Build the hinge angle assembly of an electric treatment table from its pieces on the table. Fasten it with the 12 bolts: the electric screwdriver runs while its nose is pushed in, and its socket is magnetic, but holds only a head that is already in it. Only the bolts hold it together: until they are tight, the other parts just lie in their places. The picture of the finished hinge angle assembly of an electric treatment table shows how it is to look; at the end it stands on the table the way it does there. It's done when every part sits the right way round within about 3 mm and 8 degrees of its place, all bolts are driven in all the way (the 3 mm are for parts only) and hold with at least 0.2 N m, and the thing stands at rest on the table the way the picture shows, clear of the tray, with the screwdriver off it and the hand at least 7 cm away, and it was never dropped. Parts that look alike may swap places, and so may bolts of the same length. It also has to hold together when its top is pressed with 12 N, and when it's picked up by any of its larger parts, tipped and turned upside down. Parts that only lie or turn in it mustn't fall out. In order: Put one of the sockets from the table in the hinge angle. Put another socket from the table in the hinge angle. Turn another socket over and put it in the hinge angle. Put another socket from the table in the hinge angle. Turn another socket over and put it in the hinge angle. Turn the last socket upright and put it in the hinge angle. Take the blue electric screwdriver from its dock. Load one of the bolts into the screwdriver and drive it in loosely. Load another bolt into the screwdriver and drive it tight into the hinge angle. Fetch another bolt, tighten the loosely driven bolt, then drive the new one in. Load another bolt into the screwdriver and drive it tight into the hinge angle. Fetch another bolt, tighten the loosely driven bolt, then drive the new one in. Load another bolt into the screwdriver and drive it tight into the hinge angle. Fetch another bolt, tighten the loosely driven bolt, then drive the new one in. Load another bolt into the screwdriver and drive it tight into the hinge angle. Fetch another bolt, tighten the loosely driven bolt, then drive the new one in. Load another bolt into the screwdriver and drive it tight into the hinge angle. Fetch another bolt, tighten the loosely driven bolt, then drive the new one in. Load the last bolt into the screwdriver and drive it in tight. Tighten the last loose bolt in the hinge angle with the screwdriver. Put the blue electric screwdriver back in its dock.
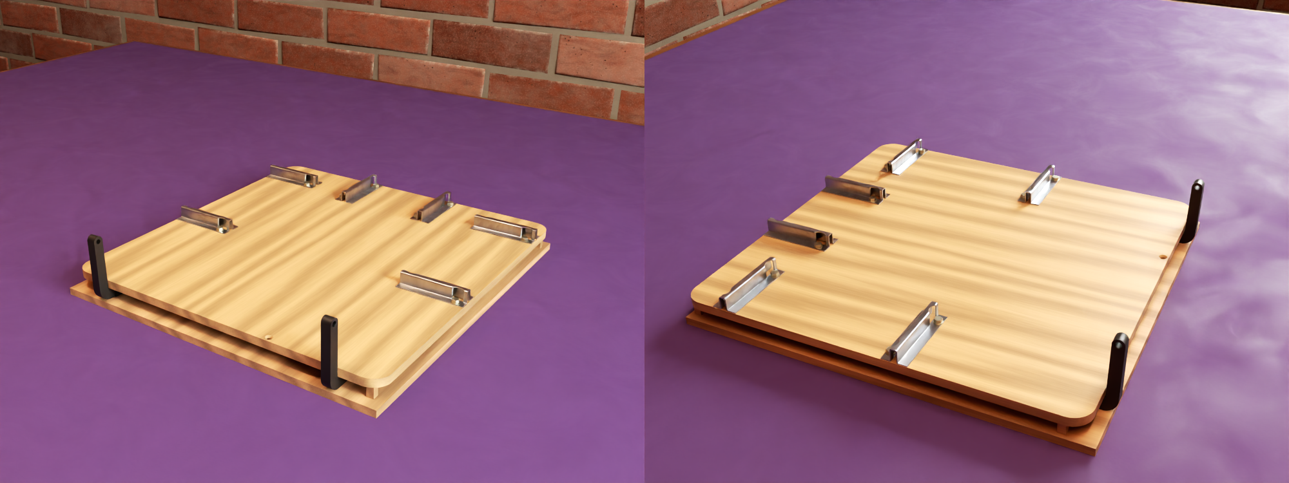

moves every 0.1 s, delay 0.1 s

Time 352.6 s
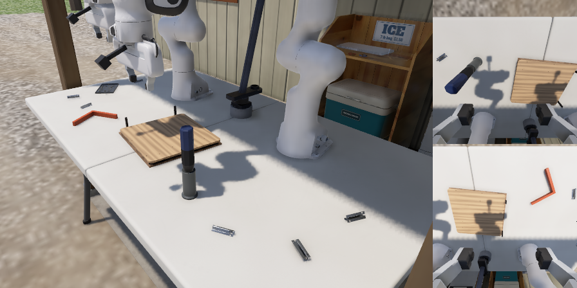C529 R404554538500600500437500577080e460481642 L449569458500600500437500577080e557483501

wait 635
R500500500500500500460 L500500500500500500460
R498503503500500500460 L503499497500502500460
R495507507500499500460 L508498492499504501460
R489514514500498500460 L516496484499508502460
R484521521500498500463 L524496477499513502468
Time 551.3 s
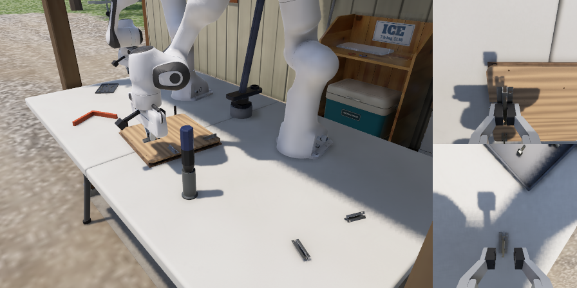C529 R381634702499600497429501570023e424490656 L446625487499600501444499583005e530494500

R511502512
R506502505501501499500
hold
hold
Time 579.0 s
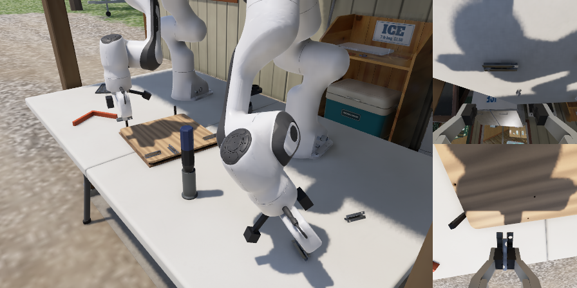C529 R417623522501600501543500410005e441495605 L549630386555582516473499596072e539505462

R520502486499492500500 L503507498
R514501491500495500500
R506500496500498500500
hold
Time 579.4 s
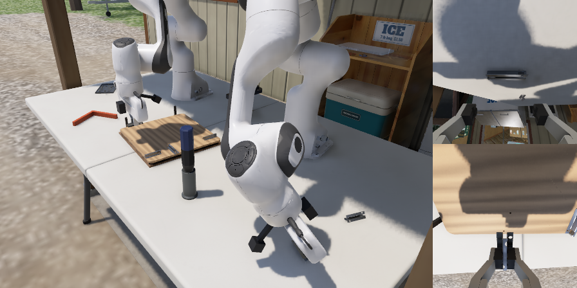C529 R427624515500600501555500416005e443497601 L551634385555582516473500596072e538507460

hold
R500500500
hold
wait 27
R500503500 L500502500
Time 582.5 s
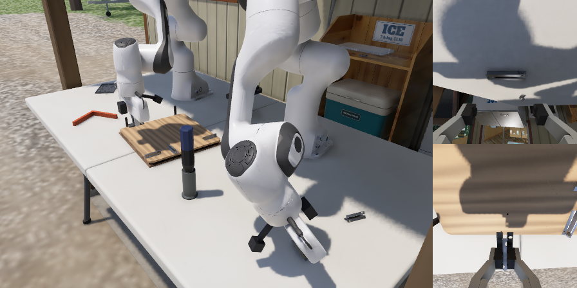C529 R428624515500600501555500417005e443497601 L551634385555582516473500596072e538507460

R500509500 L499506500
R499517501499500500500 L498512501
R499525501 L498516501
R500528501499500501500 L498517501
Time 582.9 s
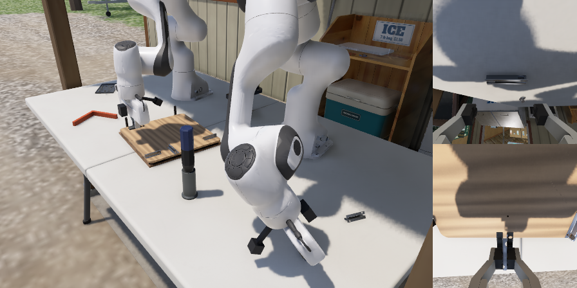C529 R428628515500600500555500417005e442498599 L550637385555582516473500596072e537508459

R501524501 L499515500
R501517500 L499511499500500500500
R499511500 L501509500
R500508500 L500506500
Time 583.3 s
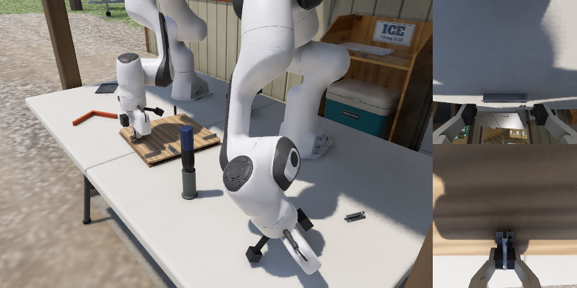C529 R428637515499600499555500416005e441503594 L550643385555582516473500596072e536512456

R500504500
R500503500
hold
hold
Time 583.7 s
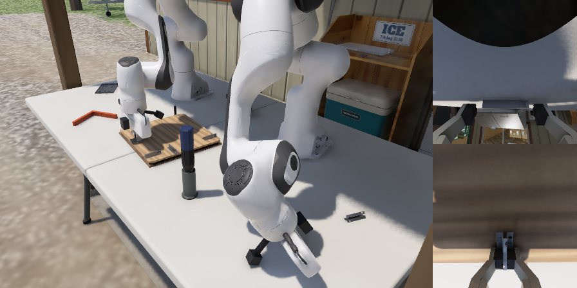C529 R427640515499600499555500417005e440505593 L550644385555582516473500596072e535513455

hold
L500500500500500500460
L500500500500500500460
L500500500500500500460
L500500500500500500460
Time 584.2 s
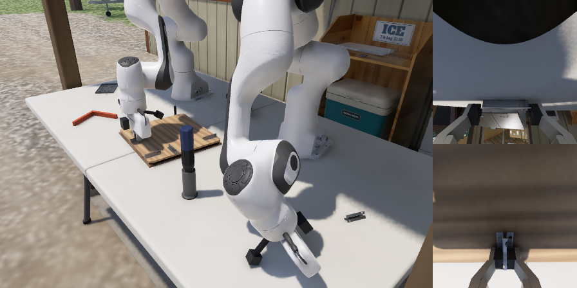C529 R427640515499600499555500417005e440505593 L550644385555582516473500596057e535513455

L500500500500500500490
L500500500500500500490
L500500500500500500490
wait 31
R500501500500500500514 L500499500
R500501500500500500513 L500493501
L499485501
L493475505499502503500
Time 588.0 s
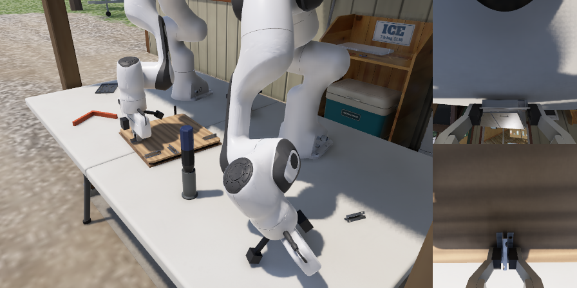C529 R427640515499600499555500417016e440505593 L550642385555582516473500596057e535513456

L486467510499504505500
L476463516498506508500
R500498500 L470463521498507510500
R500492500 L467464524498507512500
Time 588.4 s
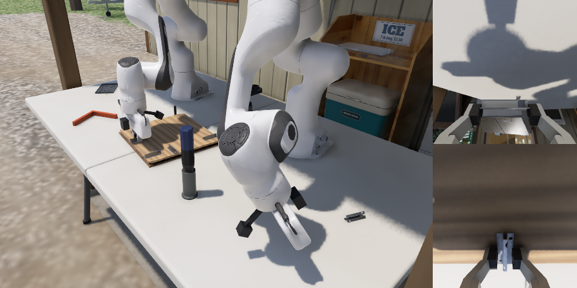C529 R427640515500600499555500417018e440505592 L543629390549587510479500598057e541502464

R500485500 L466464524499507512500
R499477502501504499500 L466464524499508512500
R497474504503508498505 L465464523499508512500
R495480505504513497500 L466464523500508513500
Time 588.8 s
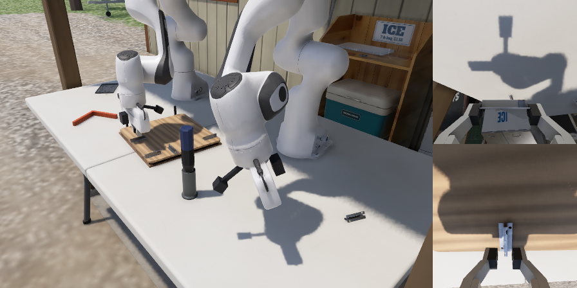C529 R427633516500600500552500415018e441502596 L529614400534594503491500600057e552490478

R495492506504516496500 L466464523500508513500
R494499507505518495500 L467465523500508513500
R493500507505519495497 L465466524501508513500
R494499506504519495500e500500500 L464468526502509513500
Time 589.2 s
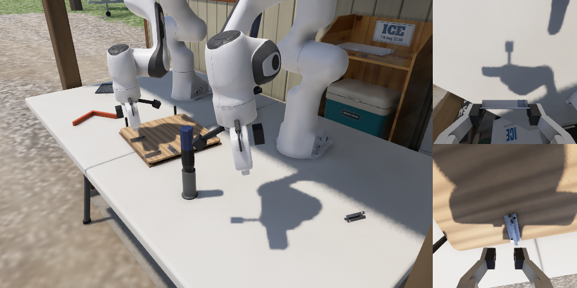C529 R425629518507600506531503405023e441499599 L515599410516599499503500600057e563483490

R495497506504518495500 L462469527502509513500
R496493505504518495500 L461472527502509514500
R495490505504518495500 L460475529502510515500
R496487504504518495500 L459480530503510515500
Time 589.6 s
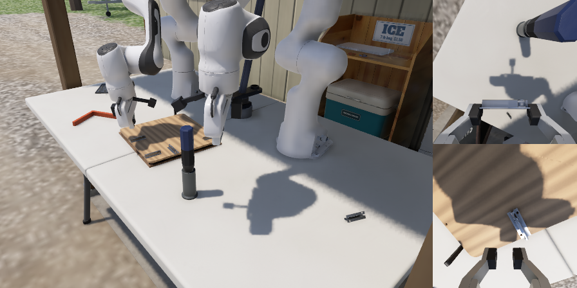C529 R423627521517598508501508400020e440498601 L497586423495600501518500598057e573481500

R496484504504518495500 L457482531504510515500
R497480504505518494500 L456486532505511516500
R497477504505518494500 L455487532505511516500
R498474502504517494500 L456492532506510516500
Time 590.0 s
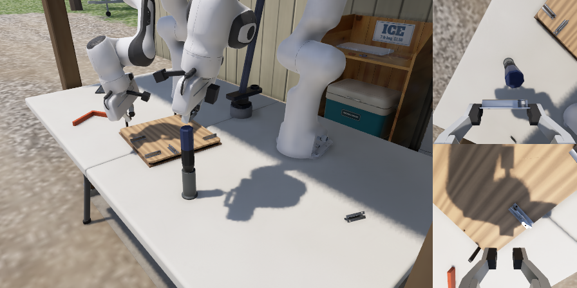C529 R421620522526596509478515403020e440496604 L482580435477597508532499595057e575481502

R499472501504517493500 L455494533506510516500
R499469501505517493500 L456498533507511516500
R499467501505518493500 L456501534507511515500
R499465500504518492500 L456505533508511515500
